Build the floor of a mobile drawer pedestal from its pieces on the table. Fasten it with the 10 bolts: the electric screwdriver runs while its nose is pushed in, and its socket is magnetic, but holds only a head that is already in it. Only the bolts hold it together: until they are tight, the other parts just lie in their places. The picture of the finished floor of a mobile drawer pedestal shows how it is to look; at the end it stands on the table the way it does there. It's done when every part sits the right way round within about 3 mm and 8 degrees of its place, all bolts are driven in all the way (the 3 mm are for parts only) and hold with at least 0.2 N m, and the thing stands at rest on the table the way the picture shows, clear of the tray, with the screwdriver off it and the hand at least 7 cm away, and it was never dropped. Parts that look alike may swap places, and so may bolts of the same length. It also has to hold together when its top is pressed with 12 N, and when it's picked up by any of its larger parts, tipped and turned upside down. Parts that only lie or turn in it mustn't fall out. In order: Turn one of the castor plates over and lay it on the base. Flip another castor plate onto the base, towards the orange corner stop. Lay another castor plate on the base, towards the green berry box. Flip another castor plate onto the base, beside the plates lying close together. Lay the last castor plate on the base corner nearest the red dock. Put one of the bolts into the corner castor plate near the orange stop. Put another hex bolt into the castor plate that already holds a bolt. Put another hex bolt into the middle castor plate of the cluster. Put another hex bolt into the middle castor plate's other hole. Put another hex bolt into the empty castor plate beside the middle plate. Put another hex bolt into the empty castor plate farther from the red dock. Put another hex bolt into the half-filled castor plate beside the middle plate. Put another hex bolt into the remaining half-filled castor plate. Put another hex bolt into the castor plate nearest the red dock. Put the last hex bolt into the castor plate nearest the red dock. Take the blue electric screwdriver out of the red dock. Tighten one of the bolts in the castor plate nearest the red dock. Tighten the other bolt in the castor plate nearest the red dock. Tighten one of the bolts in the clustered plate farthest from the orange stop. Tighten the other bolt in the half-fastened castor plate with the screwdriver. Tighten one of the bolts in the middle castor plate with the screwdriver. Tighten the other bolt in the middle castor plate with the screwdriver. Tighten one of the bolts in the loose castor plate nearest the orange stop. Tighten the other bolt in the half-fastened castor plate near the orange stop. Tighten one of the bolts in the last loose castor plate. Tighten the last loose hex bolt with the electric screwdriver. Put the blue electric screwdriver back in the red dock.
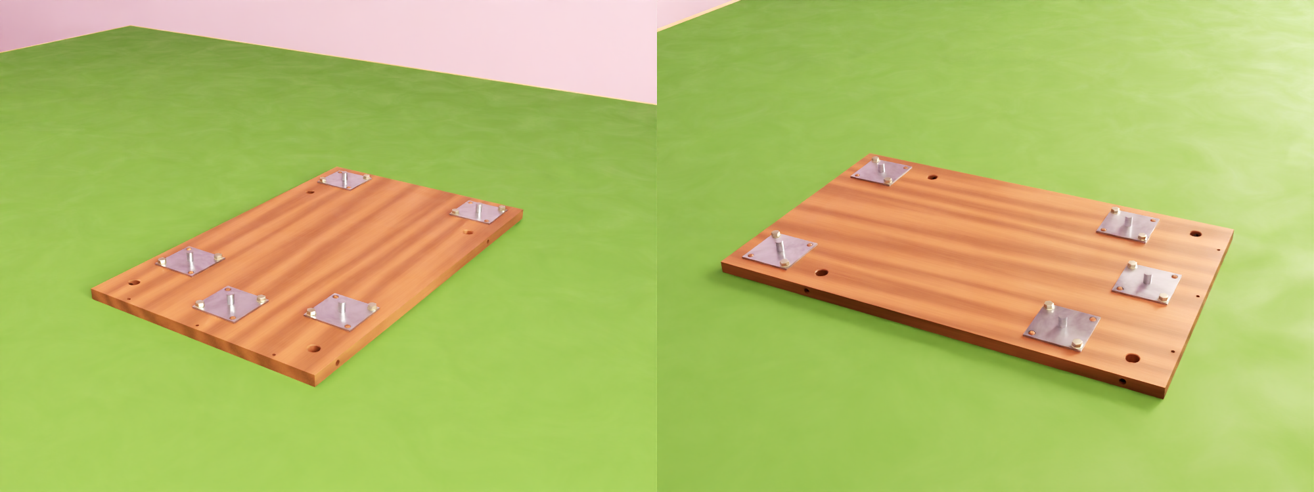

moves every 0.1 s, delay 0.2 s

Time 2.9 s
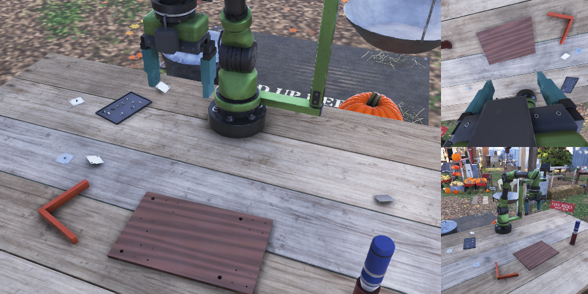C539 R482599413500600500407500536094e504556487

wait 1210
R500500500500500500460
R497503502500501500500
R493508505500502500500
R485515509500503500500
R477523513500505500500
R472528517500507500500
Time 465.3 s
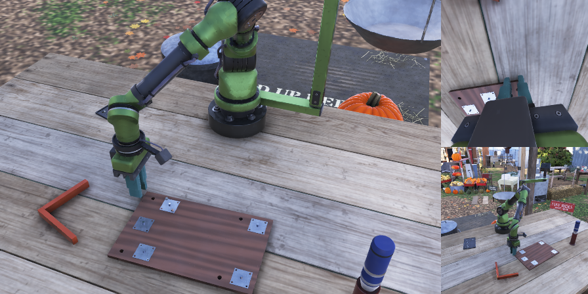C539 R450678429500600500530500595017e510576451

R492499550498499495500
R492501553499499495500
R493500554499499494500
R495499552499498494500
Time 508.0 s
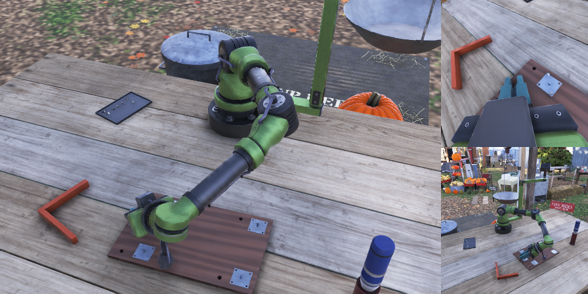C539 R452679414456561566584500555013e529626431

R495488530484494489500
R492494537480493485500
R491498542479492483500
R491499545479492482500
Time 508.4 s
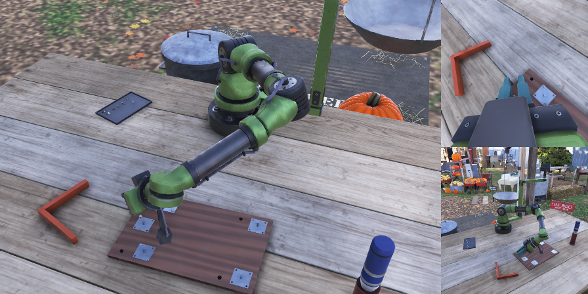C539 R451674421460573555581500559021e535615434

R492499547481490483500
R492499548484489485500
R492500547487487486500
R491501546489484487500
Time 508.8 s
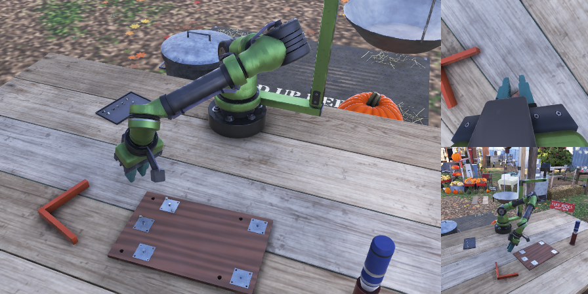C539 R447673439476594525573500569021e530588444

R490502546491482488500e450467534
R489501547493480489500
R489501548495479490500
R491501548497478492500
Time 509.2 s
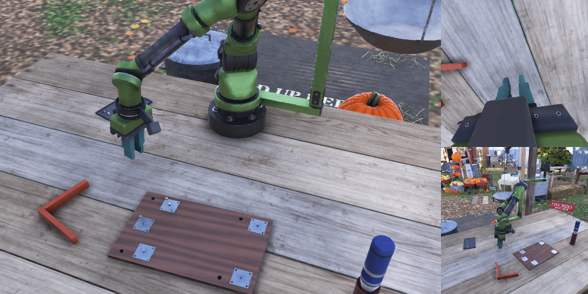C539 R443673459492600505556500583021e510569459

R492501548498476493500
R491501549499475494500
R490501550500474495500
R491501551500474496500
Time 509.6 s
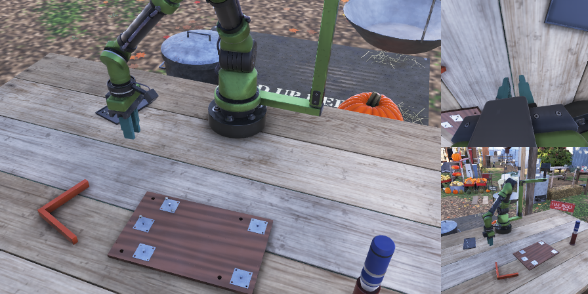C539 R439674480505600498526500597021e493564472

R491501551501474496500
R491501551501473497500
R489501551501473497500
R487500552502473497500e476508514
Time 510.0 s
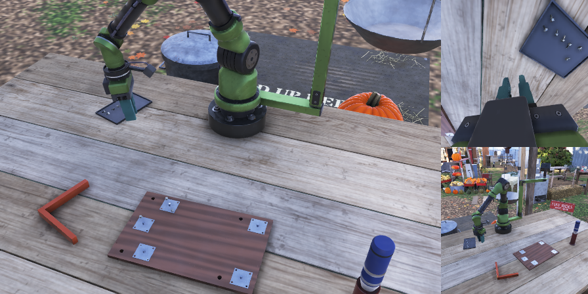C539 R435674501512599501489500599021e481564480

R486500551502473497500
R486500548502474497500
R489504540502478497500
R493510529502484498500
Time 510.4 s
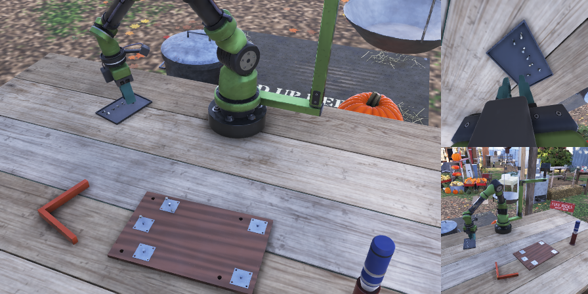C539 R430675523515599508451500587021e471567487

R496513517502490500500
R498511508
R500508502
hold
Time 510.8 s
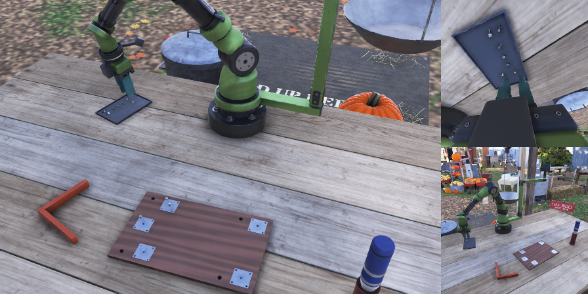C539 R427678536515598514431500572021e464570492

hold
hold
hold
hold
hold
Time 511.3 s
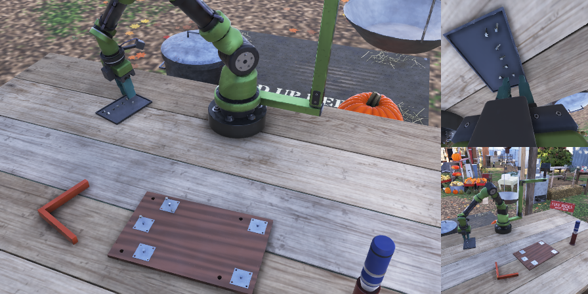C539 R427680537514598515430499572021e463571492

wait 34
R500500500500500500492
R500501500
R500502501
R501503501
R501503500
R500504500
R500504500
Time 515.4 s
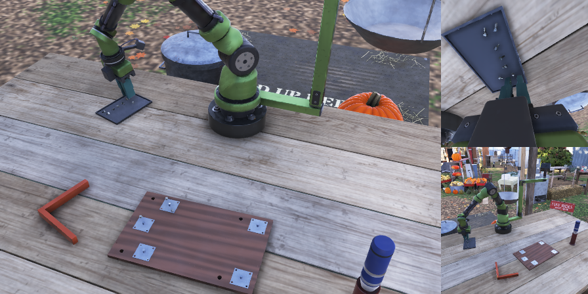C539 R427681537514598515430499572013e463571493

R500505500
R500505500
R500504500
R500502500
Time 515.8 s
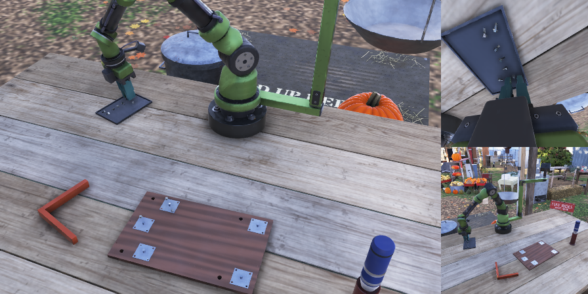C539 R427682537514598515430499572013e462572493

R501502500
R501502500500501500495
hold
hold
hold
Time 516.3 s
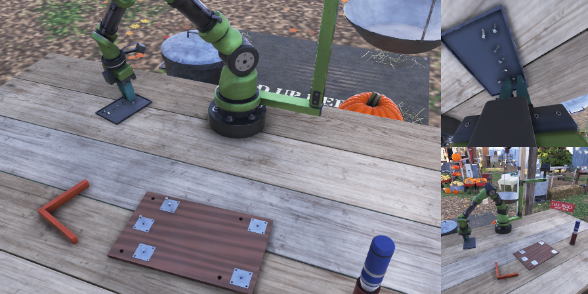C539 R427683537514598515431499572013e461572493

hold
R500502500500500500497
hold
hold
